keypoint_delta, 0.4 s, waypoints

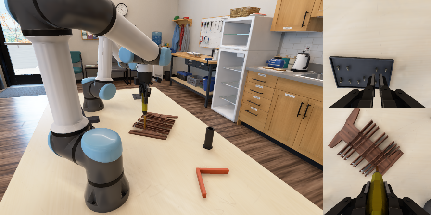R -82 322 928, 0 100 0, 43 0 -90, 29. L -171 475 1517, -16 98 -6, 31 0 -95, 8. Camera 521, 1 37 93, 100 -3 0

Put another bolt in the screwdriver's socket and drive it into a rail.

R501505499501499492492500510 L500500500501499496499499504
